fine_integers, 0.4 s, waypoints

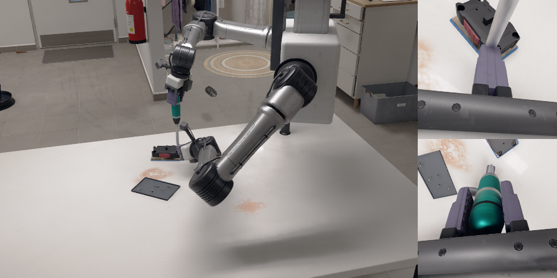R 464 12 272, 25 -8 -96, -31 -95 0, 32. L 450 23 67, 73 -57 -38, -61 -79 0, 0. Base. Camera 62 1579 948, 16 -87 -46, -99 -17 -2
46391,1225,27196,30354,-4895,4123,3180,44981,2304,6685,22162,-7542,14910,0,0,0,0

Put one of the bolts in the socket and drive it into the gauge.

46510,1320,27224,31065,-1033,4102,0,44984,2301,6629,22170,-7532,14861,2,-20,4,-4
